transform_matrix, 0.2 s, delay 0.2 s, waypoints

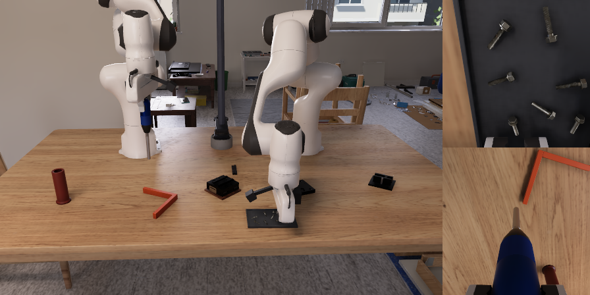R 400 -260 309, 0 0 -100, 98 -17 0, 35. L 617 158 26, 0 0 -100, -100 3 0, 11. Camera 1541 -49 631, -92 3 -38, 3 100 0
right matrix: 0.174 0.985 -0.004 0.400 0.985 -0.174 0.000 -0.260 -0.001 -0.004 -1.000 0.309; gripper: 0.035
left matrix: -0.026 -1.000 0.001 0.617 -1.000 0.026 -0.003 0.158 0.003 -0.001 -1.000 0.026; gripper: 0.011

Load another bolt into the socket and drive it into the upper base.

right matrix: 0.173 0.985 -0.004 0.400 0.985 -0.173 0.000 -0.260 -0.001 -0.003 -1.000 0.311; gripper: 0.000
left matrix: -0.018 -1.000 0.001 0.617 -1.000 0.018 -0.003 0.158 0.003 -0.002 -1.000 0.018
